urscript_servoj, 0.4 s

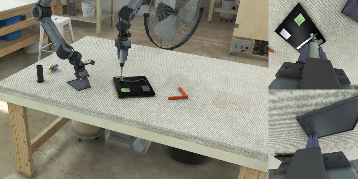R joints -24 11 0 78 -38 -36 142, 212 -208 779, 13 35 -93, -94 34 0, 2. L joints 68 -3 -117 76 -61 -16 80, 362 -43 959, 0 1 -100, -100 0 0, 35. Torso joints 683. Base. Camera 1497 -1484 1663, -52 73 -45, 80 60 6
servoj([-0.4267, 0.1884, -0.0021, 1.3591, -0.6585, -0.6309, 2.4857]) # right
rq_move(251) # right
servoj([1.1865, -0.0500, -2.0378, 1.3272, -1.0666, -0.2709, 1.4030]) # left
rq_move(161) # left
set_torso([0.683])
set_base([0.000, 0.000, 0.0000])

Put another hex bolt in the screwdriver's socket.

servoj([-0.4236, 0.1874, -0.0039, 1.3516, -0.6552, -0.6284, 2.4827]) # right
rq_move(255) # right
servoj([1.1998, -0.0445, -2.0268, 1.3527, -1.0841, -0.2773, 1.4203]) # left
rq_move(254) # left
set_base([0.000, 0.000, 0.0003])
